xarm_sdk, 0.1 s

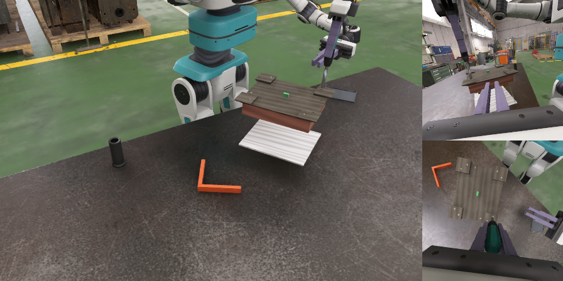R 546 -59 333, -7 -2 -100, -30 95 0, 27. L 448 70 220, -1 -99 -14, -100 1 0, 13. Base. Camera 1045 -1125 802, -56 58 -59, 72 69 0
right.set_servo_cartesian([546.5, -58.9, 333.0, 179.7, -3.9, -162.4])
right.set_gripper_position(178)
left.set_servo_cartesian([448.3, 70.0, 219.8, 179.7, -82.1, -90.0])
left.set_gripper_position(84)
base.move(0.0, 0.0, 0.0)

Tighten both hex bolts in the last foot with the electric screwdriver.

right.set_servo_cartesian([565.4, -65.6, 334.0, 179.7, -3.9, -156.4])
right.set_gripper_position(0)
left.set_servo_cartesian([448.3, 69.9, 219.8, 178.9, -82.1, -89.3])
base.move(0.0, -0.1, 0.0)
